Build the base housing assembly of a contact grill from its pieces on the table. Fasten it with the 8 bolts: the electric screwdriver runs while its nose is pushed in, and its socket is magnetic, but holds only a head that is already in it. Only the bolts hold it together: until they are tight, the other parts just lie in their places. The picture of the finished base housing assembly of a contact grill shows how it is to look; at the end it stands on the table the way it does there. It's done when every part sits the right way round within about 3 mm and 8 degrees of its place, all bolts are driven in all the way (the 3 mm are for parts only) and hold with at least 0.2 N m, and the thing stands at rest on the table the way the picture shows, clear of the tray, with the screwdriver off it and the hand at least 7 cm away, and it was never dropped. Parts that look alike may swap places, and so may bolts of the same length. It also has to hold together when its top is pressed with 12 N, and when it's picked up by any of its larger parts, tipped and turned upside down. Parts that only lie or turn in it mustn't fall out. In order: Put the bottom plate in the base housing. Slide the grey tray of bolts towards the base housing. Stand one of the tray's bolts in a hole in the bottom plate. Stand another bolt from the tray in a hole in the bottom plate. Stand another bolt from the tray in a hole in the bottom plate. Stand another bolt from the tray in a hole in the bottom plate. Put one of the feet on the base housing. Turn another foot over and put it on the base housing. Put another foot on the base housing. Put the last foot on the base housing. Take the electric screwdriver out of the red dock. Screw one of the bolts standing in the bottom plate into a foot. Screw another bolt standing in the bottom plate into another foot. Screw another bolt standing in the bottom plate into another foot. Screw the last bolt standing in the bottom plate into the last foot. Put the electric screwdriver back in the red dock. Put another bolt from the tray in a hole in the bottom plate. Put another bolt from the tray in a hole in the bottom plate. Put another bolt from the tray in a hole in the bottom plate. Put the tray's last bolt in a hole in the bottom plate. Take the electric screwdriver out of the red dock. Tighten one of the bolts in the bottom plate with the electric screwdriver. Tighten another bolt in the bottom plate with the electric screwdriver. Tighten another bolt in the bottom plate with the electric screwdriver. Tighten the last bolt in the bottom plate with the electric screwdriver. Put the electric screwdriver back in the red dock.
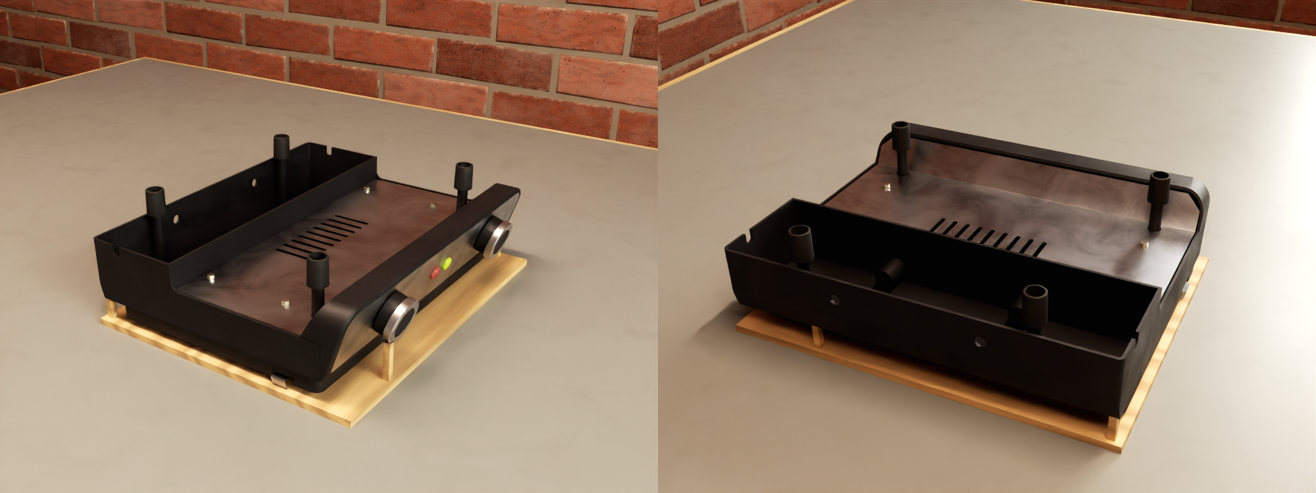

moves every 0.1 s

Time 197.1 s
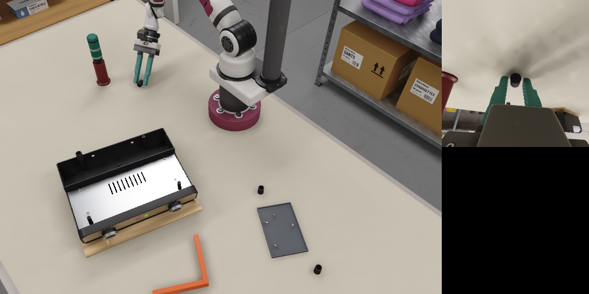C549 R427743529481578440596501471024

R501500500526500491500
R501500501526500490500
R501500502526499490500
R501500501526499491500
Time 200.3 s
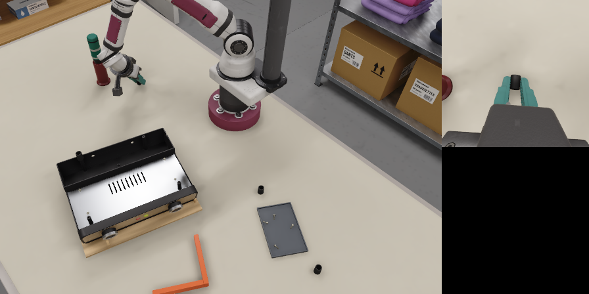C549 R427738526516584551596498473016

R502480477482494504500
R504482467477493505500
R505485457474492505500
R506486449471491505500
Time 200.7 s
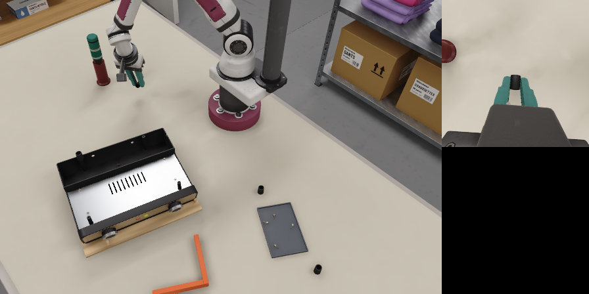C549 R429730512505597523599499485016

R508486446470491504500
R510486445470491503500
R510485444470491502500
R509483444469490501500
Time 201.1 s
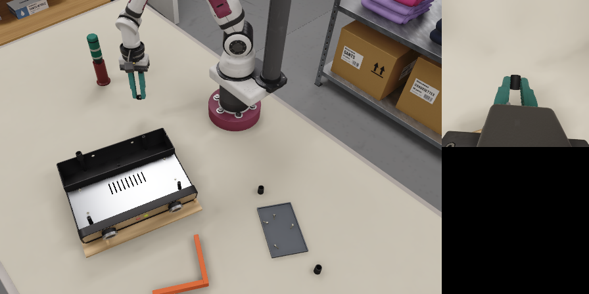C549 R433725490500599485600500498016

R509481444468490500500
R510480443468490499500
R510480443468491499500
R511479444469491498500
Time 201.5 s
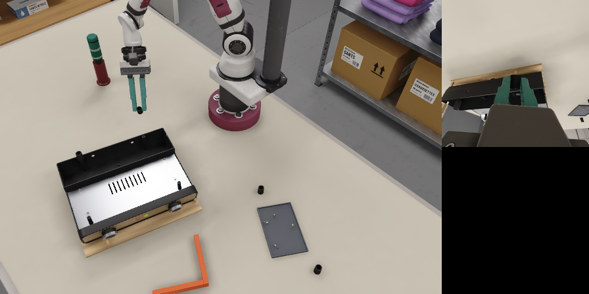C549 R437718468506584446599500512016

R511479447469491497500
R510483455472492496500
R507489466477493497500
R504501478486496498500
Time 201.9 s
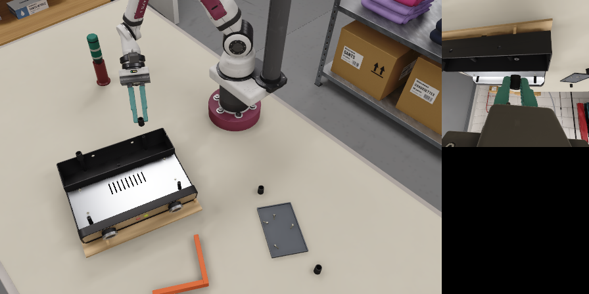C549 R441713452516561423597502522016

R502510488
R501509495
R501504498
hold
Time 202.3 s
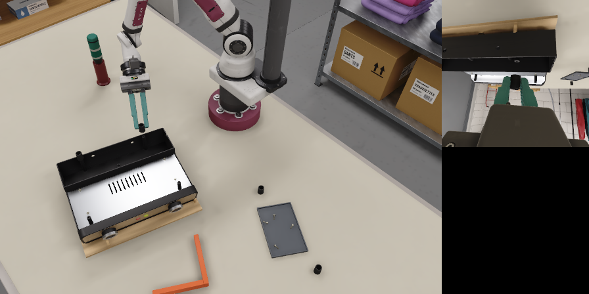C549 R441716450517559421597502522016

R500500500
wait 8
R500501500
R500506500
R500510500
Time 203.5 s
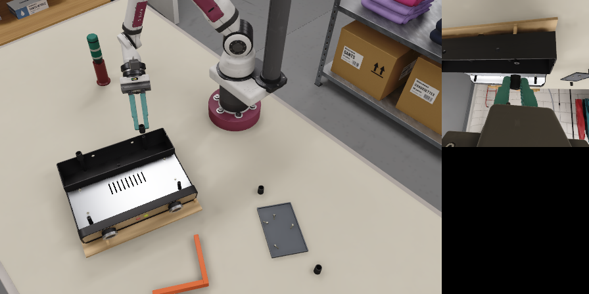C549 R441717450517559421597502523016

R501511500
R501510500
R500508500
R499506500
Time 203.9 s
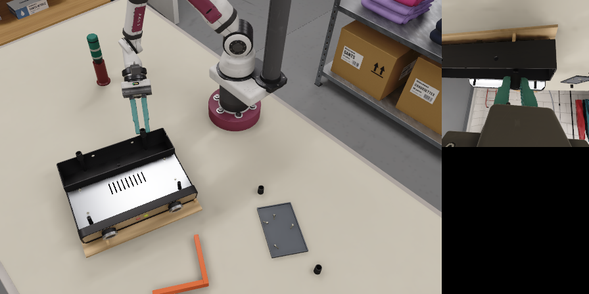C549 R441721450517559421597502522016

R500505500
R500504501
R500502501
R500501500
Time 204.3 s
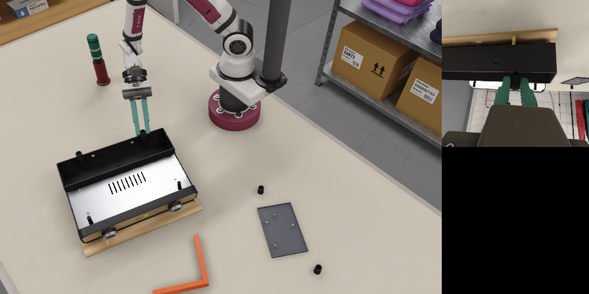C549 R441722450517559421597502522016

hold
hold
hold
hold
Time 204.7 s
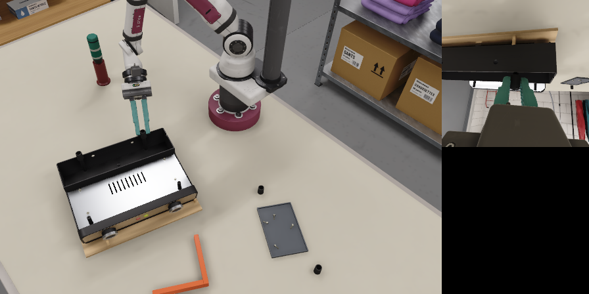C549 R441722450517559421597502522016

hold
hold
hold
hold
